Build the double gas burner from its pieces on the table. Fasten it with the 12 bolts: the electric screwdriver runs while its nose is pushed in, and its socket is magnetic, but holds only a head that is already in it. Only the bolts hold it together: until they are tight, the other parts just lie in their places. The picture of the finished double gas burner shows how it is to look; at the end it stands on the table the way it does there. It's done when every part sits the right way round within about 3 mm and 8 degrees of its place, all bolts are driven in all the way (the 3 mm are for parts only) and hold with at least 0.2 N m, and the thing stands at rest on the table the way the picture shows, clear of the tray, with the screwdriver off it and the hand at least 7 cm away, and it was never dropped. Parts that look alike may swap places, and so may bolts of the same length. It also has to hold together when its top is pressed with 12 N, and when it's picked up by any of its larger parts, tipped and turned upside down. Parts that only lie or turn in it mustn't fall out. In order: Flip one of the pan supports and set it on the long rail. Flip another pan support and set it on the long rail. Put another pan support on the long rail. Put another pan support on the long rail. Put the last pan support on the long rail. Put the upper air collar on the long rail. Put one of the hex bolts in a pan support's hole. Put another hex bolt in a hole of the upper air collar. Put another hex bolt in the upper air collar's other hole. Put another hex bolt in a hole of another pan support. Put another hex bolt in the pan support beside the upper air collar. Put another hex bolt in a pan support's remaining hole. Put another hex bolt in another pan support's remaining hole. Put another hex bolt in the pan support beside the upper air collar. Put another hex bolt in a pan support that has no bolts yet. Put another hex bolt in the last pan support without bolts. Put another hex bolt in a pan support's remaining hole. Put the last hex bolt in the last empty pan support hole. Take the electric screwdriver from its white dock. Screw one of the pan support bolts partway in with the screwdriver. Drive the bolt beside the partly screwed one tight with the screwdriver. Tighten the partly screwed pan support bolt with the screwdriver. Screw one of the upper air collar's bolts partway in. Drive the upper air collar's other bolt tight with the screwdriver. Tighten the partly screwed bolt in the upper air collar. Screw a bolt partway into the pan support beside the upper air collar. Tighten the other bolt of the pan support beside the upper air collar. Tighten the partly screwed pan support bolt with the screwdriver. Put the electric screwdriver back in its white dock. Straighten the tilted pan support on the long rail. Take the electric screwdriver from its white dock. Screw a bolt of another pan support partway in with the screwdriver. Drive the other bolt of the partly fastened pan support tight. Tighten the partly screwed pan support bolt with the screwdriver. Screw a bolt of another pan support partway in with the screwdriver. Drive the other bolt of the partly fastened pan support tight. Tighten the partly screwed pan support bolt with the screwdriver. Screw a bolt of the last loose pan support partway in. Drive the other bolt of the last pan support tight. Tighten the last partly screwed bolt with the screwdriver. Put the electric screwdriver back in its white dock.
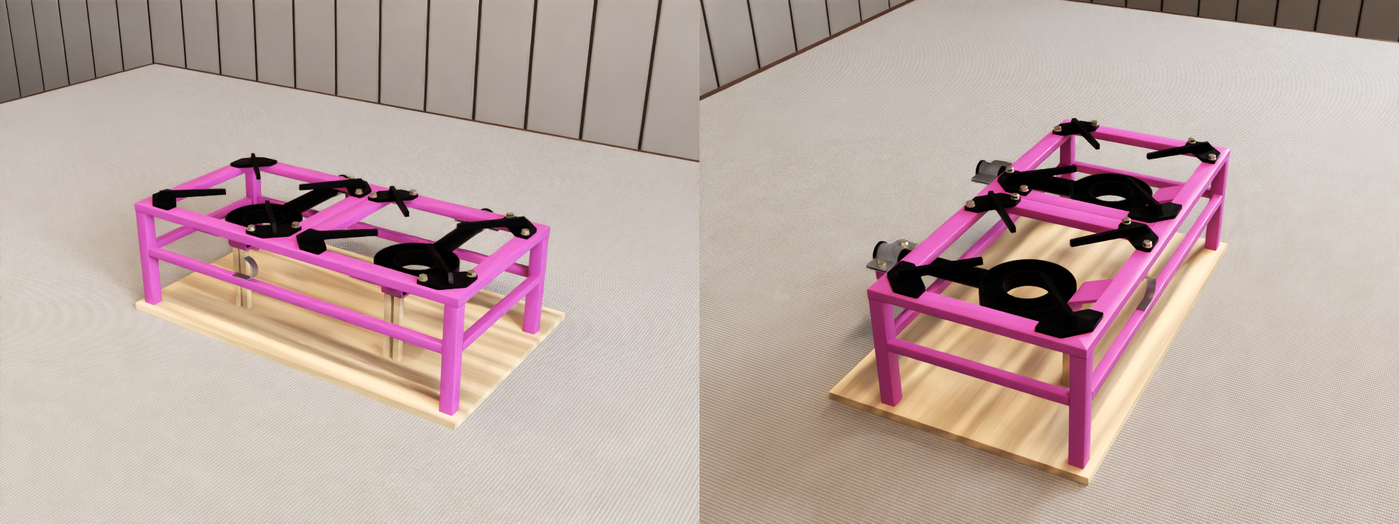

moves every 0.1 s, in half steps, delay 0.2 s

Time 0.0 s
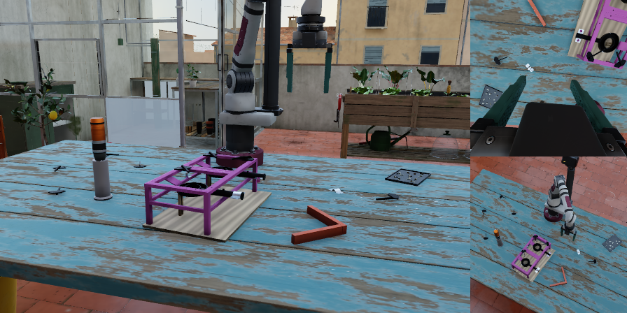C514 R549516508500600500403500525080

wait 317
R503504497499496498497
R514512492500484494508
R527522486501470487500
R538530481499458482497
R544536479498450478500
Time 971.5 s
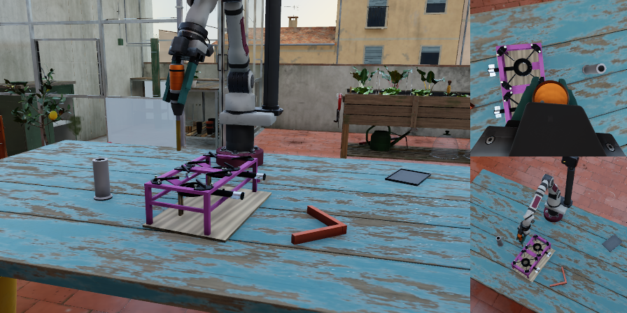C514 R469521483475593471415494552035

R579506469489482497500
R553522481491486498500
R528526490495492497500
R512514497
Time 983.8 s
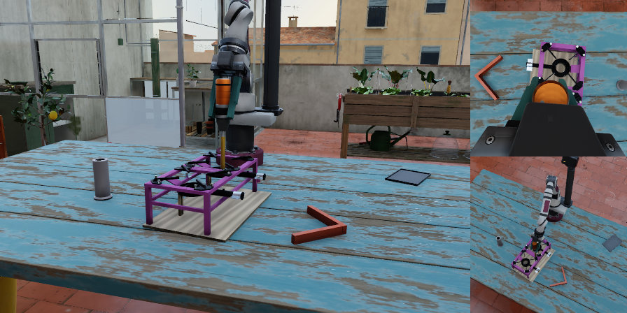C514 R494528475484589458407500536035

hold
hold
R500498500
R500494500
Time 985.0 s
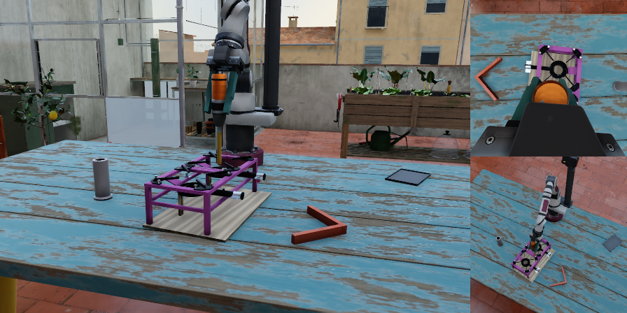C514 R492525474484589458407500536035

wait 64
R502500501
R507504504
R512506505
R512504505
R507504502
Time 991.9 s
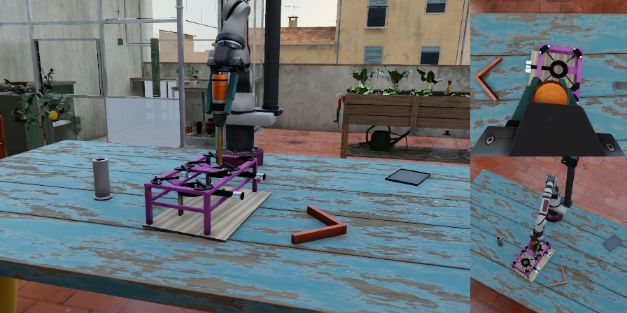C514 R493526475484589458407500536035

R502504499
hold
R500500500
hold
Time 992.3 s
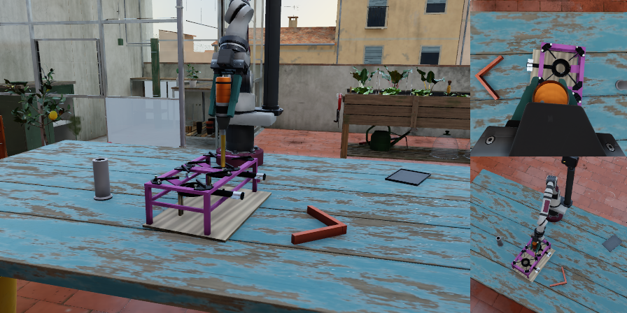C514 R494527475484589458407500536035

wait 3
R500502500
R501504502
hold
hold
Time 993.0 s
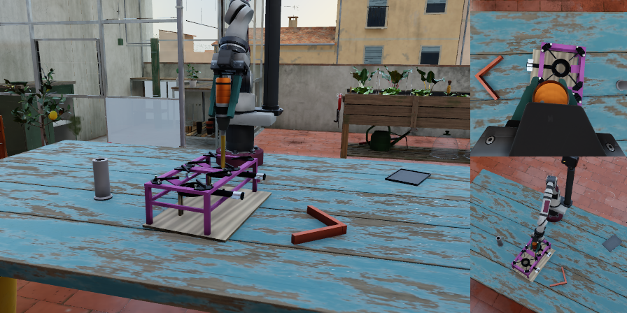C514 R494527475484589458407500536035

R498498501
hold
hold
hold
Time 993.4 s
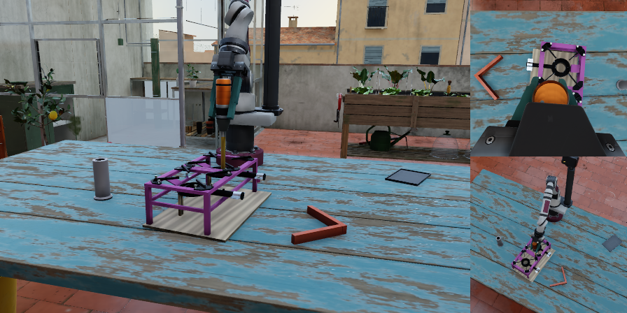C514 R494528475484589458407500536035

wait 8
R500496500
R500492500
R502488501
R501486502500502500500
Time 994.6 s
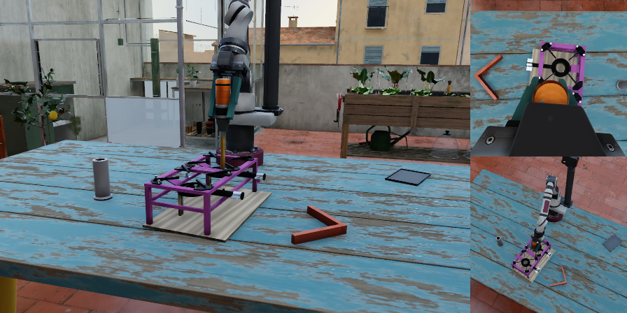C514 R494528475484589458407500536035

R498488501500508500500
R496490499500514500500
R493494498500522500500
R491496496500526500500
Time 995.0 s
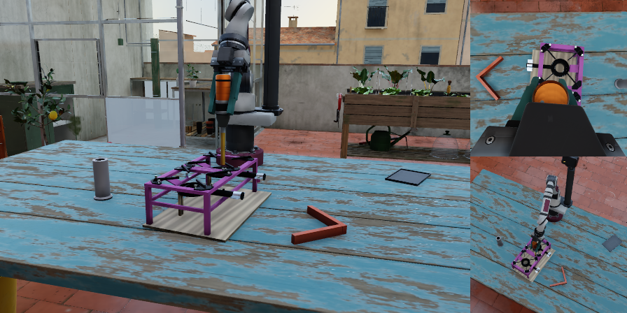C514 R494525475483589458408500538035

R491498498500526500500
R491498498498524501500
R494500500498518501500
R496498499500512500500
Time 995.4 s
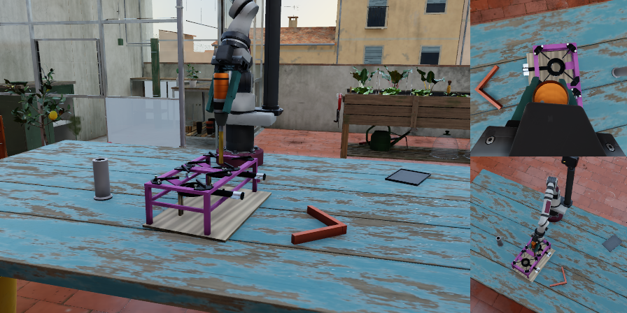C514 R492525475476589462416500554035

hold
hold
hold
hold
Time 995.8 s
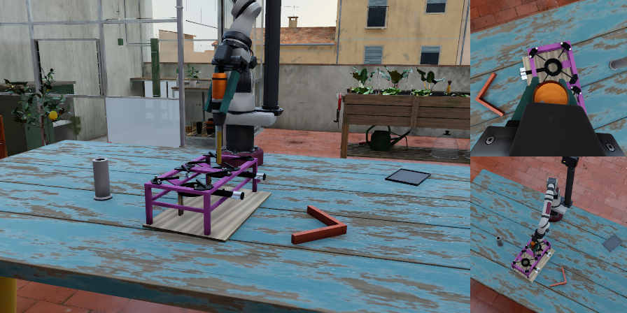C514 R491525475472589465422500562035

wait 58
R505502505
R510506507
R510508507
R505508505
